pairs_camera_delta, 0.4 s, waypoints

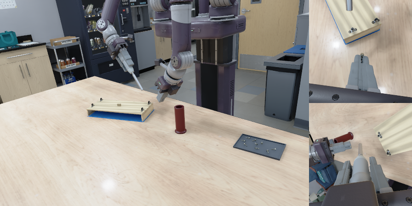R -119 -167 1056, 51 85 -16, -45 42 79, 35. L 26 -21 990, -32 59 75, 83 -21 52, 2. Base. Camera 487, -10 -92 -39

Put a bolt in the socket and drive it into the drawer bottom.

R: position x=+0 y=-1 z=+0 grip=-35 | L: position x=-50 y=-11 z=+29 rotation rx=+4.6 ry=-7.0 rz=-5.5 grip=-1 | base forward=+0 left=+0 turn_left=+0.0
